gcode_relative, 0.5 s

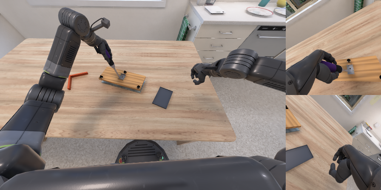R 433 -299 162, 0 0 -100, 100 0 0, 1, tips 17 35 106, 18 59 107, 6 43 74, -10 40 66, -21 39 60. L 593 161 202, -18 -19 -97, -98 0 18, 23, tips 15 -27 124, 23 -65 125, 6 -65 125, -10 -41 58, -22 -42 51. Base. Head -3 53. Camera 107 -6 559, 53 -3 -85, -6 -100 0

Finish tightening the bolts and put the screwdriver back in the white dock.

T1 G91 G1 X0.0 Y0.4 Z0.1
T2 G91 G1 X6.9 Y18.9 Z-0.5 A-6.8 B2.9 C-0.1 S8.3
T2 M100 (ring) -0.1 -0.9 -1.2
